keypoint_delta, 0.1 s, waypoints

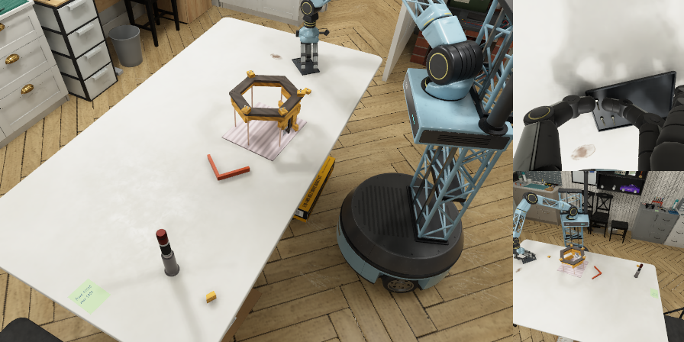R 263 1143 1868, 0 100 -2, 2 -2 -100, 9, tips 0 -17 158, 30 125 157, 0 15 160, -30 124 157. Base. Camera 1154, 0 73 68, 100 0 0

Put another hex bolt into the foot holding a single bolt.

R500501496501500504501500495t500500500i500501500m500500500 B500500500
